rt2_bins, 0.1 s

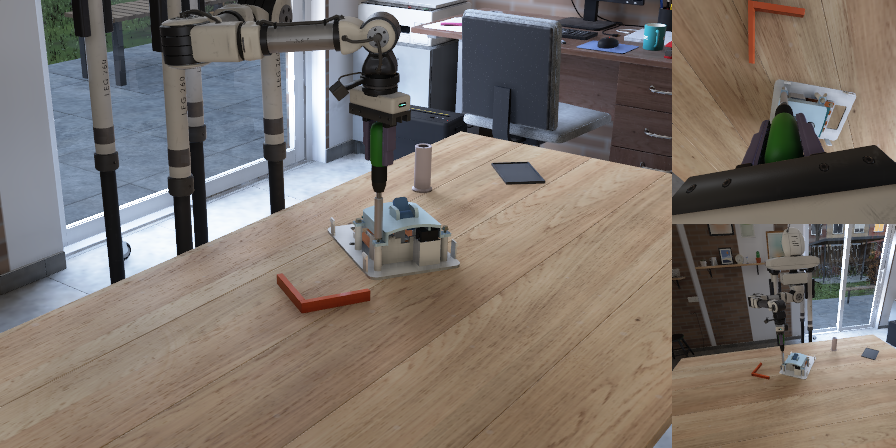R 690 -197 234, 0 1 -100, -99 17 0, 34. Base. Camera 1661 -1575 779, -57 73 -37, 79 61 0

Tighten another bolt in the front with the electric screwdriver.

0 128 128 128 128 128 128 198 128 128 128
